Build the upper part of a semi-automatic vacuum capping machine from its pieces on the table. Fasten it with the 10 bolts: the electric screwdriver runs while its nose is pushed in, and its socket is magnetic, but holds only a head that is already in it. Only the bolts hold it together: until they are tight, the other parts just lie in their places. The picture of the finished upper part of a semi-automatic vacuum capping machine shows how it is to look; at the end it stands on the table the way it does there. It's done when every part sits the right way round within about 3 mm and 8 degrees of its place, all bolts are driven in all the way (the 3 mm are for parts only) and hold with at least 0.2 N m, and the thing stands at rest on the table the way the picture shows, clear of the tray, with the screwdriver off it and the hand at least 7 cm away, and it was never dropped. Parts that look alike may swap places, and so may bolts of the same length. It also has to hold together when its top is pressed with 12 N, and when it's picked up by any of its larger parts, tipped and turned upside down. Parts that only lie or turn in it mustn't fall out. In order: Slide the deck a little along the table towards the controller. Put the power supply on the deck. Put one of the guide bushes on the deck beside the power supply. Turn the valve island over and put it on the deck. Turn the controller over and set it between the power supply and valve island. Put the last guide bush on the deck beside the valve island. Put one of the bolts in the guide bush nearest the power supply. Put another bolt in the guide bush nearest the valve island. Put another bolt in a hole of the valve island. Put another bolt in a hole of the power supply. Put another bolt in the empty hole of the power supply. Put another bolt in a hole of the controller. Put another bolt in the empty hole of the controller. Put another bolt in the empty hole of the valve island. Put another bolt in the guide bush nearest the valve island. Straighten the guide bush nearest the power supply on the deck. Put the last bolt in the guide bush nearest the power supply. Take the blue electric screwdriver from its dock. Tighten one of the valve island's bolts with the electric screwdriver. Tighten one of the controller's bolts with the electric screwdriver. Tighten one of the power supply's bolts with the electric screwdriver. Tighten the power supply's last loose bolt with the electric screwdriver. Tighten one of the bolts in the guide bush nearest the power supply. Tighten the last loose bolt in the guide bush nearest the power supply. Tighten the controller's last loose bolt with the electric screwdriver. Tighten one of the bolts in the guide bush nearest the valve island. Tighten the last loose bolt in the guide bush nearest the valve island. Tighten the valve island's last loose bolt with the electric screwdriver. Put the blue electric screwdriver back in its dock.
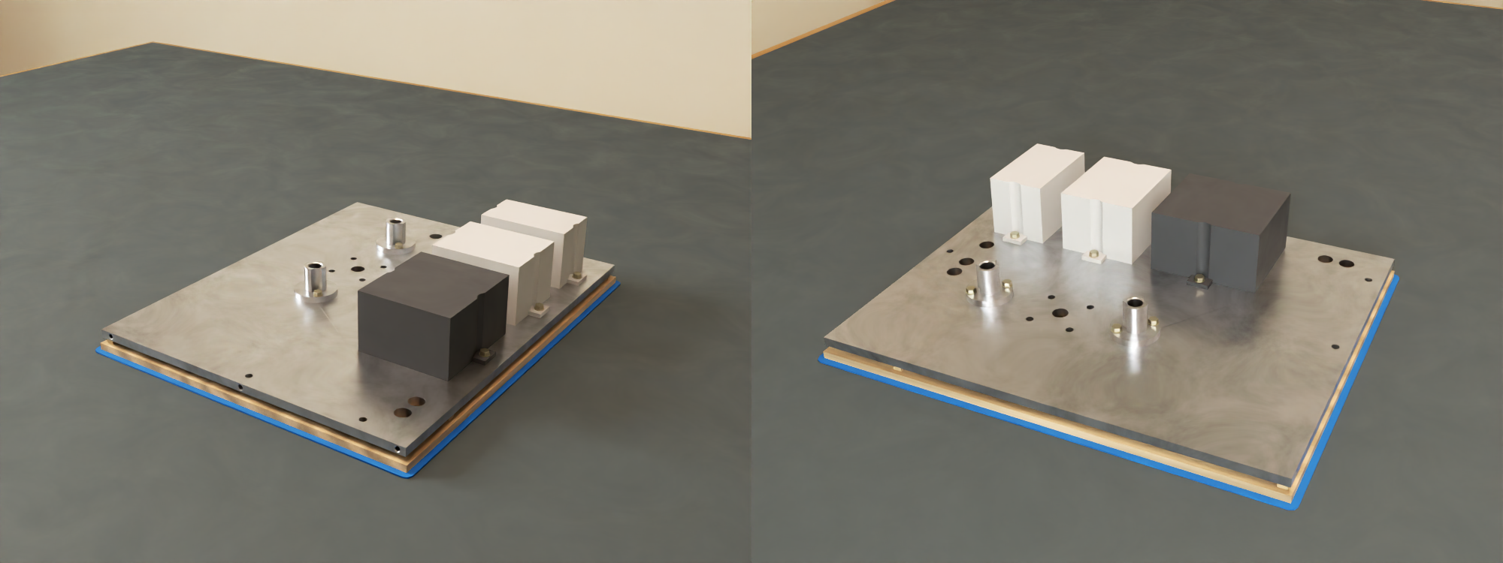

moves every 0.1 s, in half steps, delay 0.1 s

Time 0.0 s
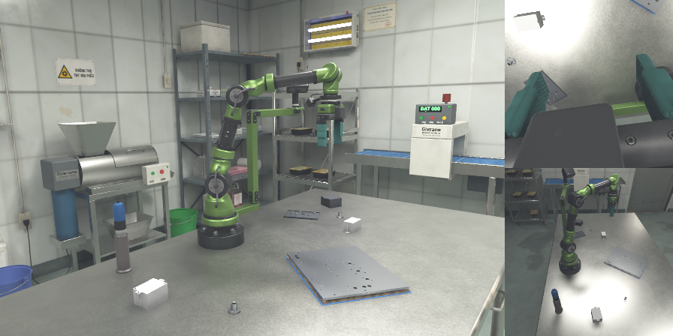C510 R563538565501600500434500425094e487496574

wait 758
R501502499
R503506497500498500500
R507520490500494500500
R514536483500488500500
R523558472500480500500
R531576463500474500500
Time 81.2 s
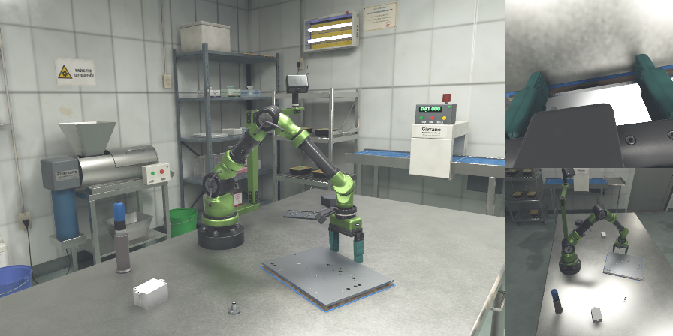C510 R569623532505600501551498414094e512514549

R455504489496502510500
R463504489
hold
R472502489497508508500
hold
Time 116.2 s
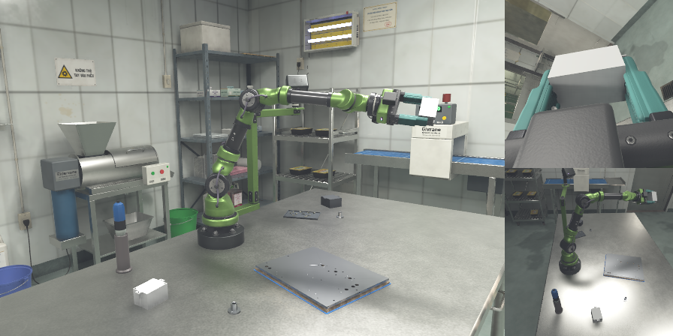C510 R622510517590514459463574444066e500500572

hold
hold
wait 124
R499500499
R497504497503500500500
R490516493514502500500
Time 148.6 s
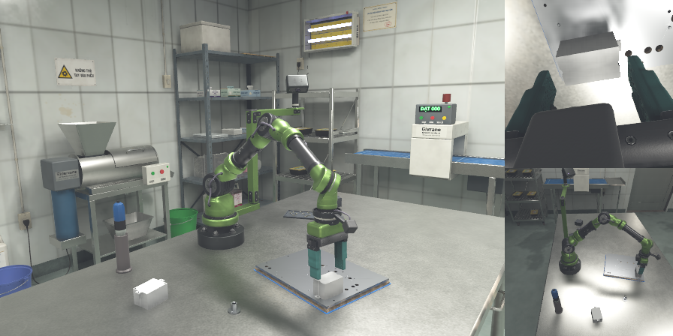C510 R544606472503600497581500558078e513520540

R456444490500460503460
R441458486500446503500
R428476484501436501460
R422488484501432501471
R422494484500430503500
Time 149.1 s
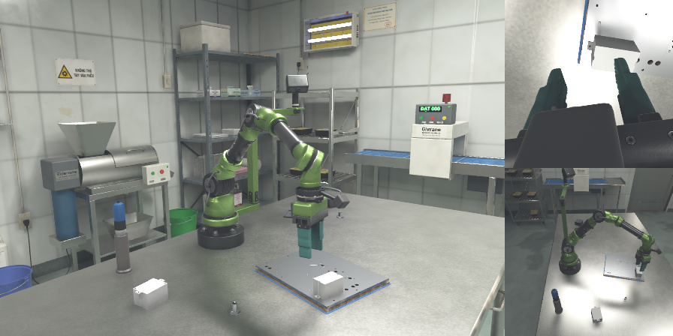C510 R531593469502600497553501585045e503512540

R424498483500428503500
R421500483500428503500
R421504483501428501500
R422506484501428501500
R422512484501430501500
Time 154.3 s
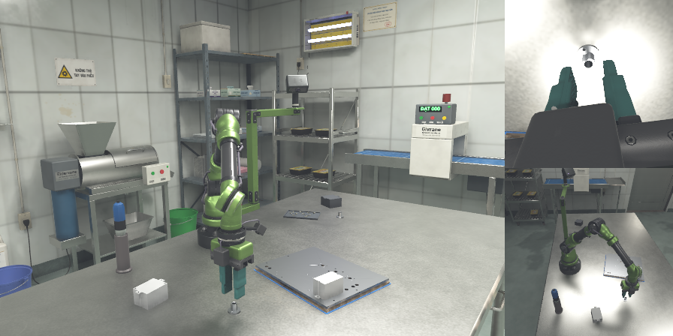C510 R485614460500600500423500564030e481515525

R501536499
R503538500
R501532501
R500522500
R500510500
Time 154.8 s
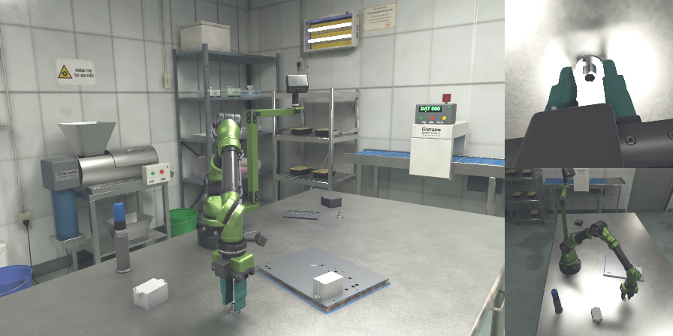C510 R485622460500600500423500564030e481518522

R501504499
hold
R500500500
R500500500499500501470
hold
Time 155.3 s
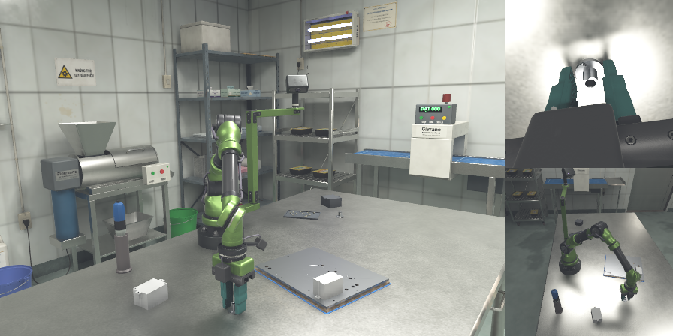C510 R485624460500600500423500564030e481519521

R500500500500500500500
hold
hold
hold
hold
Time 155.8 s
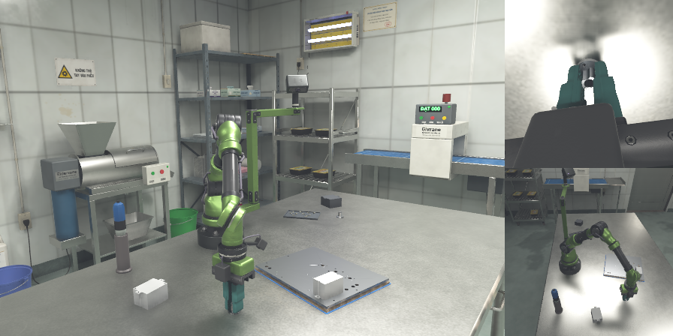C510 R485624460500600500423500564014e482519521

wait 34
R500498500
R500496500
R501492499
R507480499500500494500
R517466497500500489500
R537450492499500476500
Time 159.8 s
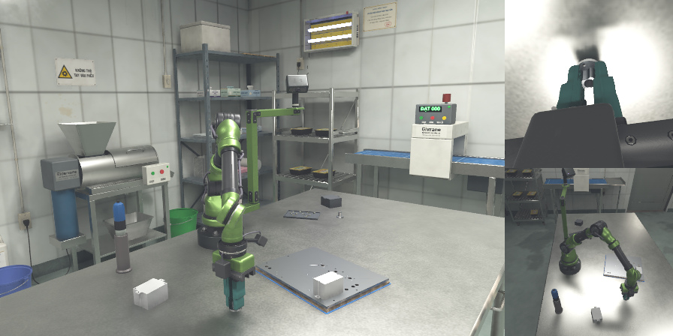C510 R486622460501600500423501564014e481518522

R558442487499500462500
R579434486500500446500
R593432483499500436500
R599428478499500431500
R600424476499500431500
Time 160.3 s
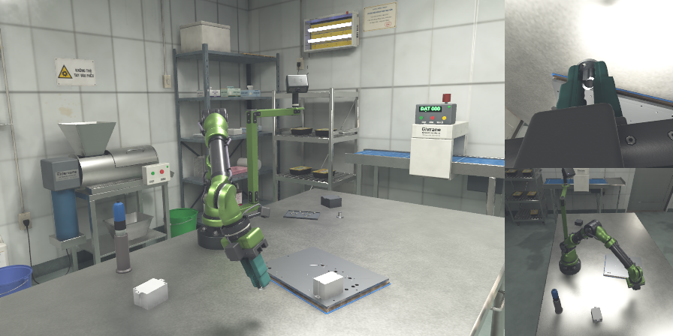C510 R505604456544590498431535563014e472514524

R599422478499502431500
R598422479499502431500e483522480
R593424478499502431500e499526476
R585430480499500436500e507528473
R567442485499500448500
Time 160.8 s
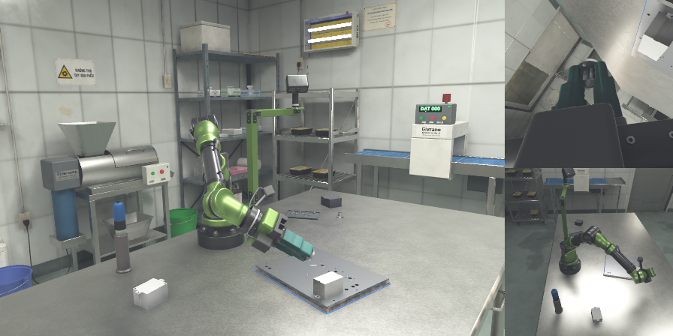C510 R531584450588547497465570563014e466519519

R550456490499500462500
R527474493500502477500
R513490496499502490500
R504498499
hold
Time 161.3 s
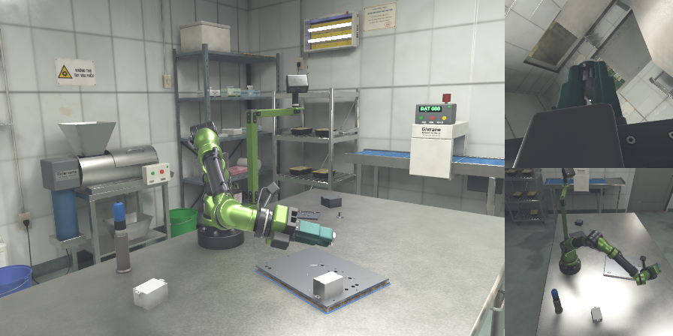C510 R540575448597524496483577562014e465524515

hold
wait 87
R501502501
R503504506494498503500
R508510514486494511500
R514518523477492520500
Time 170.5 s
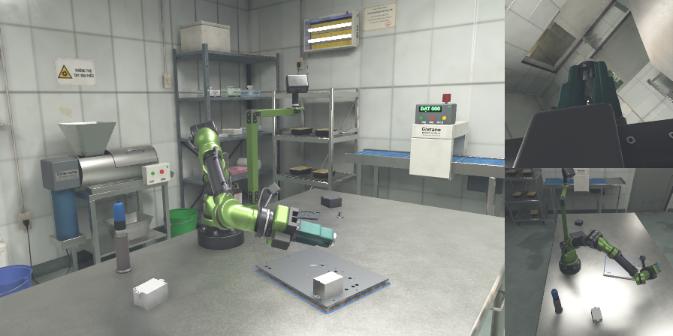C510 R540576448597526496481578559014e466524515

R520530531466488528500
R524536538457482534500
R524538544455476539500
R524540547456472541500
R524540547456470541500
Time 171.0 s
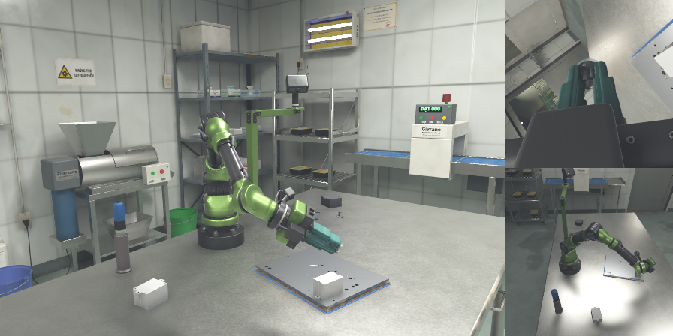C510 R546585458585552497450583525014e471517521

R524540547457466539500
R523540545462462541500
R523540545465460541500
R524540547467458541500
R521540547470456541500
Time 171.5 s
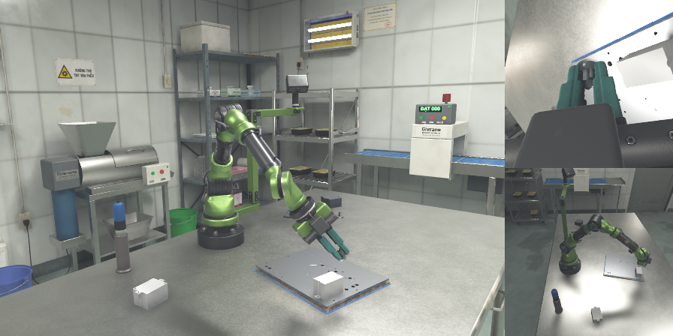C510 R553595470561579498423559476014e482512529

R520538545474454540500
R520536545477452540500
R521536547480450540500
R521536547484448538500
R520536542490450538500
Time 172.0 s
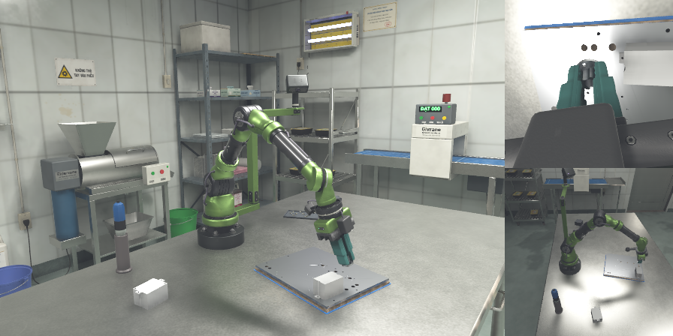C510 R558604481532595499427524436014e496513534

R518536541491452537500
R515536533496460530500
R511536525499470521500
R506532514499482513500
R503526508500492506500
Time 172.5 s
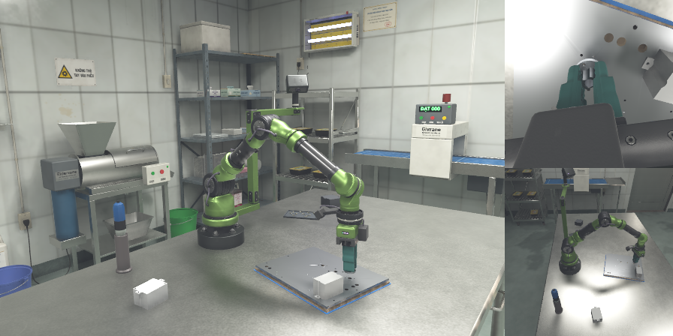C510 R563615491502600500455501411014e510520536

R500516503
R500506500500500500500
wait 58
R500502500
hold
R500506500
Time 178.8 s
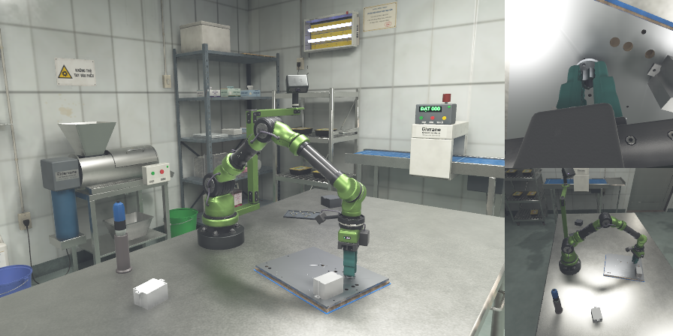C510 R563618492500600500457500410014e512522535

R500506500499502501500
R500506500
R500506500
R501506501
hold
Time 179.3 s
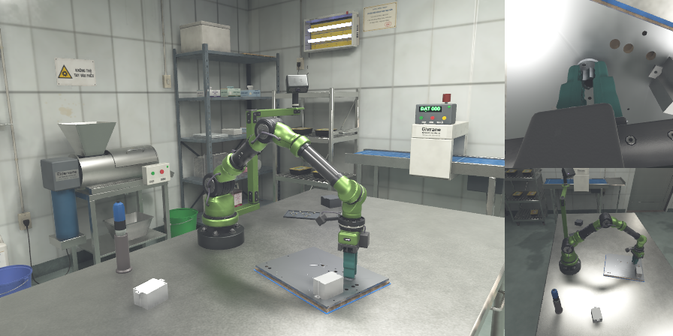C510 R563619492500600499456499410014e512522535

R499504501
R500504500
hold
hold
R500502500499500499500
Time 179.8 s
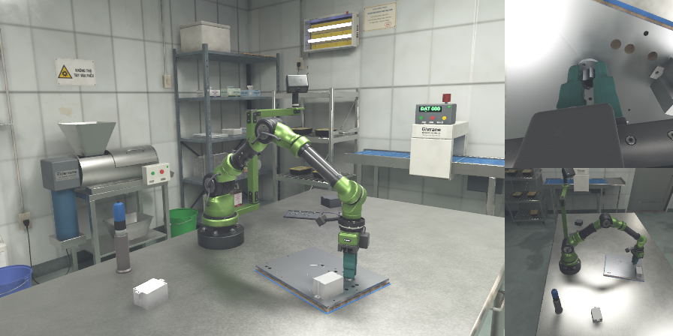C510 R563620492500600500456500410014e512523535

hold
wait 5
R500502500500500500514
R500502500500500500513
hold
hold
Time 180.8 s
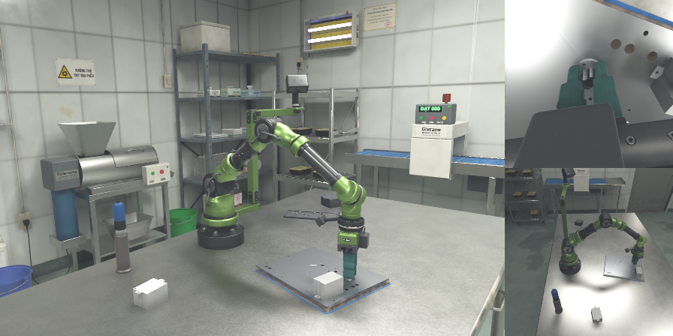C510 R563620492500600499456499410018e512522535

hold
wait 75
R500498500
R501490501
R501480501500498500540
R501472513501492499540
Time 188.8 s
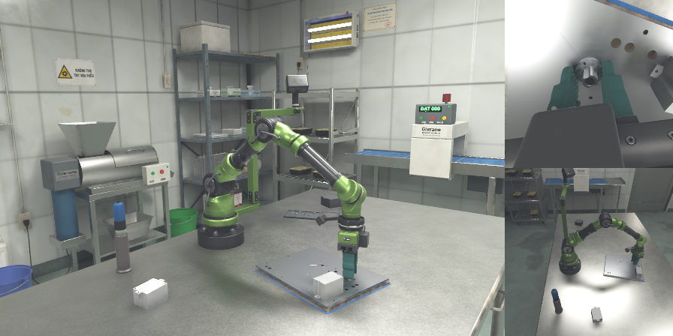C510 R563619492500600499456499410027e512522536

R501468527501484499540
R503472548501470496540
R505482574501456493540
R508490593501444490537
R510496606501436490500
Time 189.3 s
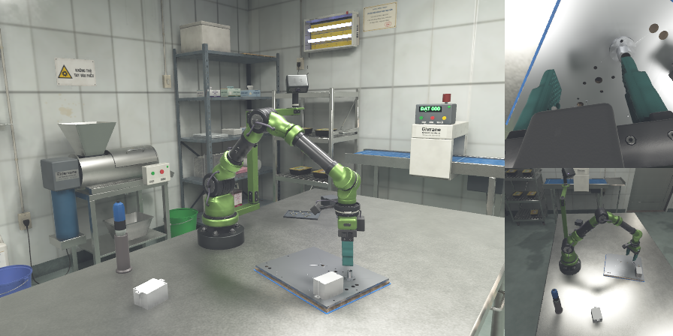C510 R564612505504600501481501402072e508515541

R508498610500432489500
R508498610500432489500
R508496610499434487500
R508496610497434486500
R507498612496434487500
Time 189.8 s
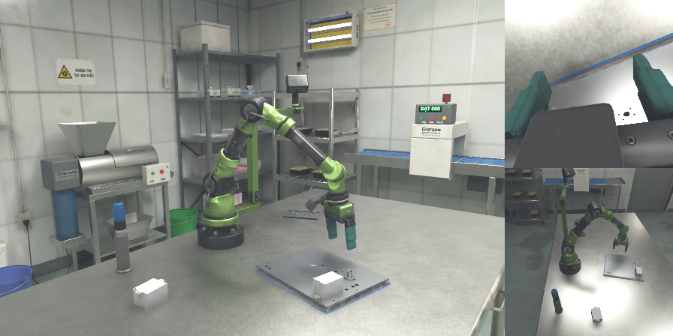C510 R567611531513599504537499407088e501507549

R507498612494434486500
R508496610493434484500
R508496610493434484500
R508496610490434484500
R508498610490434484500
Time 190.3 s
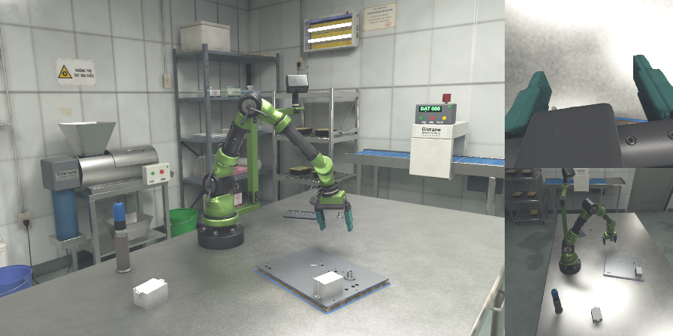C510 R569610564523597509586484451088e498503555

R508498610489436483500
R510498612487436482500
R510496612486436480500
R510498609484436482500
R510498609483436480500
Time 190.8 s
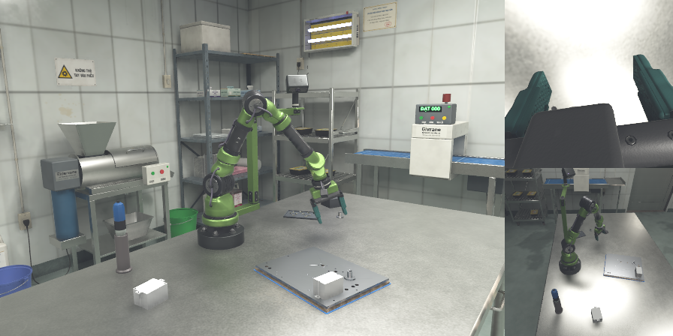C510 R572610593532594513594467510088e501502563

R508498610483438480500
R508496610482438479500
R508496610479438479500
R508496610479440479500
R507496609479440479500
